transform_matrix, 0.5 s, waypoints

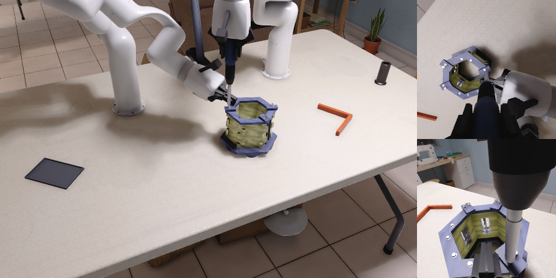R 378 -68 916, 73 58 -36, 59 -80 -11, 0. L 405 -84 1097, 0 1 -100, -68 -73 0, 34. Camera 1307 -566 1572, -72 33 -62, 42 91 0
right matrix: 0.351 0.585 0.731 0.378 0.127 -0.803 0.582 -0.068 0.928 -0.112 -0.356 0.916; gripper: 0.000
left matrix: 0.730 -0.683 -0.003 0.405 -0.683 -0.730 0.005 -0.084 -0.006 -0.002 -1.000 1.097; gripper: 0.034

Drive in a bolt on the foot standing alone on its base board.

right matrix: 0.369 0.583 0.724 0.375 0.135 -0.804 0.578 -0.069 0.920 -0.115 -0.375 0.908
left matrix: 0.730 -0.683 -0.005 0.405 -0.683 -0.730 0.005 -0.084 -0.007 0.000 -1.000 1.095; gripper: 0.000
